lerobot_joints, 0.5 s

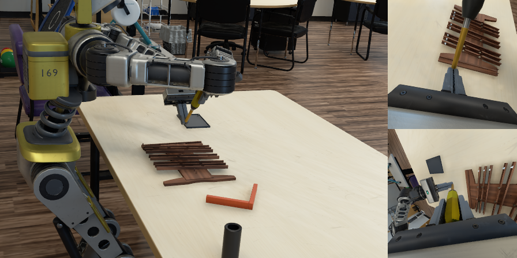R joints 92 36 -94 104 -73 50 63, 431 11 961, 1 64 -77, -1 -77 -64, 31. L joints 72 56 -94 100 -64 47 -64, 428 130 832, 0 -68 -74, -100 0 0, 1. Torso joints 379. Base. Camera -263 -1587 1481, 37 86 -34, 93 -37 7
{"right_j1.pos": 91.5, "right_j2.pos": 35.9, "right_j3.pos": -93.8, "right_j4.pos": 104.3, "right_j5.pos": -73.1, "right_j6.pos": 50.1, "right_j7.pos": 62.5, "right_grip.pos": 28, "left_j1.pos": 72.0, "left_j2.pos": 55.5, "left_j3.pos": -94.3, "left_j4.pos": 99.6, "left_j5.pos": -63.9, "left_j6.pos": 46.8, "left_j7.pos": -64.4, "left_grip.pos": 1, "t1.pos": 378.9, "forward.pos": 0.0, "left.pos": 0.0, "turn_left.pos": 0.0}

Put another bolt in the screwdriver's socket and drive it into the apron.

{"right_j1.pos": 91.2, "right_j2.pos": 35.7, "right_j3.pos": -94.0, "right_j4.pos": 104.4, "right_j5.pos": -73.4, "right_j6.pos": 49.5, "right_j7.pos": 62.8, "right_grip.pos": 19, "left_j1.pos": 71.0, "left_j2.pos": 55.8, "left_j3.pos": -93.8, "left_j4.pos": 99.2, "left_j5.pos": -63.1, "left_j6.pos": 46.6, "left_j7.pos": -66.0, "left_grip.pos": 0, "t1.pos": 379.0, "forward.pos": -0.1, "left.pos": 0.0, "turn_left.pos": 0.0}
